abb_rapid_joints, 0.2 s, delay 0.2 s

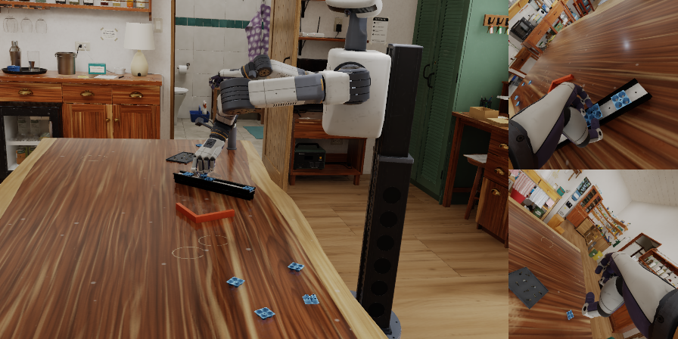R joints 21 74 -14 125 33 -59 44, 561 -380 270, 46 -14 -88, 89 3 46, 26, tips 16 19 106, 17 76 107, 6 44 74, -10 40 66, -21 39 60. L joints 83 13 -110 91 61 -99 149, 534 79 41, 3 -1 -100, -41 -91 0, 13, tips 16 -27 106, 17 -67 107, 6 -44 65, -11 -42 58, -22 -41 53. Torso joints 663. Base. Camera 229 1787 574, 7 -96 -28, -99 -9 5
T_ROB_R: MoveAbsJ [20.5,73.7,-14.1,125.2,32.9,-58.9,43.6], vmax, fine, tool0;
T_ROB_R: g_MoveTo 26.2;
T_ROB_R: Set_thumb [16.3,18.5,106.4];
T_ROB_R: Set_index [16.7,75.8,107.4];
T_ROB_R: Set_middle [6.4,43.7,73.8];
T_ROB_R: Set_ring [-9.9,40.2,65.8];
T_ROB_R: Set_little [-21.1,39.0,59.7];
T_ROB_L: MoveAbsJ [83.1,12.7,-110.5,90.5,61.4,-98.9,149.3], vmax, fine, tool0;
T_ROB_L: g_MoveTo 13.2;
T_ROB_L: Set_thumb [16.5,-27.2,106.4];
T_ROB_L: Set_index [17.4,-66.8,107.3];
T_ROB_L: Set_middle [6.5,-43.9,65.4];
T_ROB_L: Set_ring [-10.5,-42.0,58.2];
T_ROB_L: Set_little [-22.0,-41.5,52.9];
Set_torso [663.2];
Set_base [0.0,0.0,0.0];

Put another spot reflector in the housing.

T_ROB_R: MoveAbsJ [20.5,73.8,-14.0,125.2,33.0,-58.9,43.7], vmax, fine, tool0;
T_ROB_R: g_MoveTo 26.4;
T_ROB_R: Set_thumb [16.4,19.1,106.4];
T_ROB_R: Set_middle [6.4,43.9,73.2];
T_ROB_R: Set_ring [-9.9,41.0,65.8];
T_ROB_R: Set_little [-21.0,39.0,59.8];
T_ROB_L: MoveAbsJ [82.5,12.5,-110.7,90.2,60.9,-98.5,149.7], vmax, fine, tool0;
T_ROB_L: g_MoveTo 0.0;
T_ROB_L: Set_thumb [16.7,-31.0,105.1];
T_ROB_L: Set_index [18.3,-63.2,105.9];
T_ROB_L: Set_middle [6.4,-44.4,64.9];
T_ROB_L: Set_ring [-10.7,-42.0,58.2];
T_ROB_L: Set_little [-21.1,-41.1,52.3];
Set_base [-0.1,0.2,0.0];
